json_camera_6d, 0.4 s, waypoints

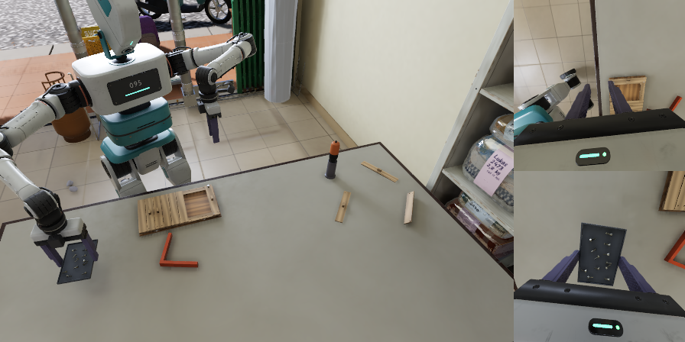R -572 281 1049, 2 75 67, 98 -14 13, 96. L -172 -141 1325, 2 75 66, 37 61 -70, 43. Base. Camera 1761, -2 -75 -66
{"right": {"position": [-0.572, 0.281, 1.049], "rotation": [-0.193, -0.652, 0.733, 0.981, -0.141, 0.134], "gripper": 0.096}, "left": {"position": [-0.172, -0.141, 1.325], "rotation": [0.928, -0.261, 0.266, 0.372, 0.608, -0.701], "gripper": 0.043}, "base": [0.000, 0.000, 0.000]}

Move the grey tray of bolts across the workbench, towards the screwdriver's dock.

{"right": {"position": [-0.557, 0.278, 1.047], "rotation": [-0.219, -0.649, 0.729, 0.976, -0.158, 0.152], "gripper": 0.086}, "left": {"position": [-0.168, -0.147, 1.332], "rotation": [0.918, -0.277, 0.284, 0.396, 0.601, -0.694], "gripper": 0.043}, "base": [0.000, 0.000, 0.034]}
